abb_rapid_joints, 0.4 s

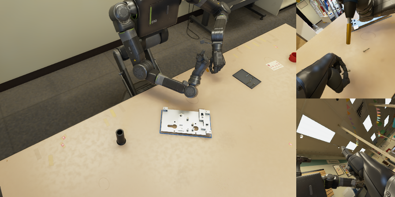R joints 37 -1 -31 60 149 -95 -14, 375 41 257, -87 28 40, 48 64 60, 0, tips 67 94 79, 21 39 77, 5 35 73, -11 30 69, -28 40 74. L joints 24 56 -42 125 40 -61 40, 389 189 37, -7 -14 -99, -95 31 3, 0, tips 17 -39 106, 20 -52 108, 7 -44 69, -10 -41 61, -21 -40 56. Torso joints 272. Base. Camera 1072 -720 1057, -54 35 -77, 54 84 0
T_ROB_R: MoveAbsJ [36.7,-1.4,-31.1,60.0,148.9,-94.7,-14.5], vmax, fine, tool0;
T_ROB_R: g_MoveTo 0.0;
T_ROB_R: Set_thumb [66.8,94.2,79.3];
T_ROB_R: Set_index [21.2,39.2,77.0];
T_ROB_R: Set_middle [5.2,34.5,73.1];
T_ROB_R: Set_ring [-11.0,30.0,68.7];
T_ROB_R: Set_little [-27.8,39.9,74.3];
T_ROB_L: MoveAbsJ [23.7,56.4,-41.6,125.4,40.5,-61.4,39.6], vmax, fine, tool0;
T_ROB_L: g_MoveTo 0.0;
T_ROB_L: Set_thumb [17.4,-38.5,106.2];
T_ROB_L: Set_index [19.5,-52.3,107.9];
T_ROB_L: Set_middle [6.6,-43.6,69.4];
T_ROB_L: Set_ring [-9.7,-41.0,61.1];
T_ROB_L: Set_little [-21.2,-39.6,55.6];
Set_torso [271.9];
Set_base [0.0,0.0,0.0];

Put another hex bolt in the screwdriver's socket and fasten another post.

T_ROB_R: MoveAbsJ [36.8,-1.4,-31.1,60.0,148.9,-94.8,-14.6], vmax, fine, tool0;
T_ROB_R: Set_thumb [64.3,95.6,80.0];
T_ROB_R: Set_index [21.5,39.6,72.0];
T_ROB_R: Set_middle [4.8,36.0,67.7];
T_ROB_R: Set_ring [-11.0,31.6,64.1];
T_ROB_R: Set_little [-27.9,40.2,71.6];
T_ROB_L: MoveAbsJ [25.6,56.4,-38.5,117.0,63.9,-53.6,32.6], vmax, fine, tool0;
T_ROB_L: Set_thumb [17.6,-39.7,105.7];
T_ROB_L: Set_index [20.0,-50.6,106.7];
T_ROB_L: Set_middle [6.6,-43.6,69.5];
T_ROB_L: Set_ring [-9.8,-40.3,61.7];
T_ROB_L: Set_little [-20.5,-39.0,56.4];
